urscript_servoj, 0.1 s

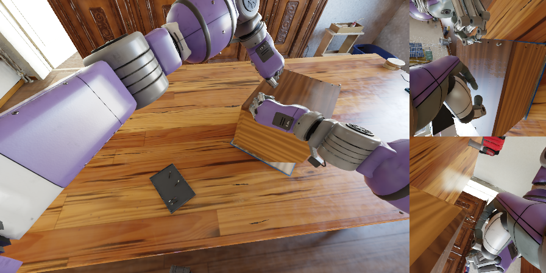R joints 72 62 -67 125 0 -20 -15, 540 -103 241, 97 7 -24, -7 100 1, 0, tips 18 38 106, 20 51 108, 7 43 71, -10 41 63. L joints 108 -1 -67 41 98 -73 -119, 644 -114 252, 57 -32 -76, 72 64 27, 5, tips 17 -32 106, 18 -62 108, 7 -43 72, -10 -40 64. Torso joints 433. Base. Head 8 53. Camera 159 11 547, 60 9 -79, 15 -99 0
servoj([1.2566, 1.0801, -1.1722, 2.1865, 0.0044, -0.3490, -0.2625]) # right
rq_move(255) # right
set_thumb([0.018, 0.038, 0.106]) # right
set_index([0.020, 0.051, 0.108]) # right
set_middle([0.007, 0.043, 0.071]) # right
set_ring([-0.010, 0.041, 0.063]) # right
servoj([1.8852, -0.0147, -1.1766, 0.7143, 1.7081, -1.2743, -2.0847]) # left
rq_move(241) # left
set_thumb([0.017, -0.032, 0.106]) # left
set_index([0.018, -0.062, 0.108]) # left
set_middle([0.007, -0.043, 0.072]) # left
set_ring([-0.010, -0.040, 0.064]) # left
set_torso([0.433])
set_base([0.000, 0.000, 0.0000])
set_head([0.1476, 0.9179])

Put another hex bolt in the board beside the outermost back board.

servoj([1.2082, 1.0660, -1.1515, 2.1666, -0.0384, -0.3335, -0.2537]) # right
set_thumb([0.018, 0.039, 0.105]) # right
set_index([0.020, 0.050, 0.107]) # right
set_thumb([0.017, -0.033, 0.106]) # left
set_middle([0.006, -0.043, 0.072]) # left
set_ring([-0.010, -0.040, 0.065]) # left
set_base([0.000, 0.000, 0.0001])
